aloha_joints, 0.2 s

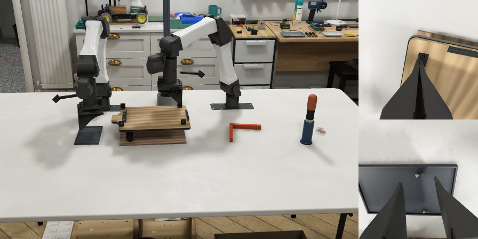R joints -5 -8 132 53 90 -105, 302 -364 38, 6 -1 -100, -98 -17 -6, 40. L joints 59 16 89 75 89 -29, 236 47 108, -1 -1 -100, 100 4 -1, 0. Camera 1876 -40 835, -90 5 -44, 5 100 0
[1.025, 0.285, 1.549, 1.310, 1.556, -0.510, 0.01, -0.084, -0.143, 2.299, 0.923, 1.576, -1.825, 0.54]

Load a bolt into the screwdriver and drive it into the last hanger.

[1.025, 0.285, 1.549, 1.310, 1.556, -0.510, 0.00, -0.074, -0.119, 2.302, 0.903, 1.576, -1.833, 0.48]
